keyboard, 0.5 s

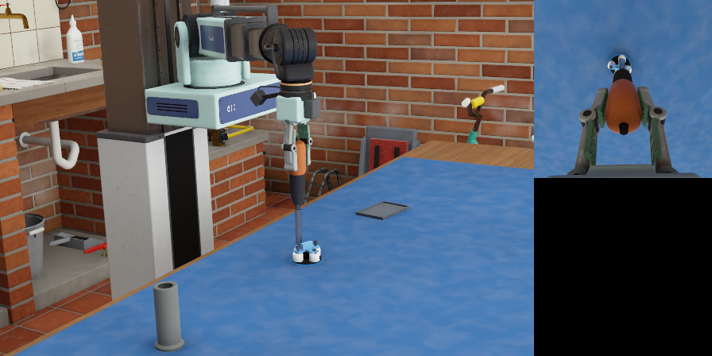R 44 413 1732, -1 100 2, 55 -1 84, 37. Base. Camera 1379, -1 25 97, 100 4 0

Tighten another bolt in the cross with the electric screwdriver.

> f1 x17
